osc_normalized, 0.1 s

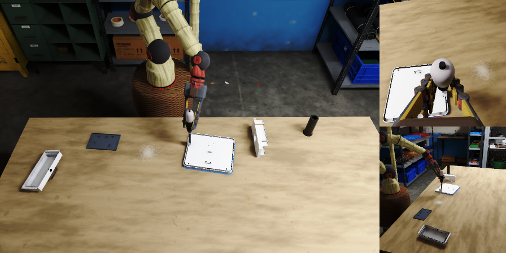R 499 169 922, 60 -16 -78, -24 -97 1, 29. Base. Camera 1373 171 1893, -66 0 -75, 0 100 0

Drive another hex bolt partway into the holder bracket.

[0.000, 0.000, 0.000, 0.000, 0.000, 0.000, 1.00, 0.000, 0.000, 0.000]
